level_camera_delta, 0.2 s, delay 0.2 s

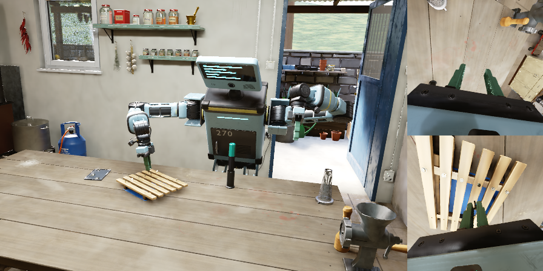R -268 596 1537, 16 99 -4, 24 0 97, 8. L 422 363 1358, -10 91 -41, -22 -42 -88, 44. Base. Camera 691, 1 26 97, 100 -3 0

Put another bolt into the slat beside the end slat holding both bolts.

R580505463493503469492 L500500500 B500500500
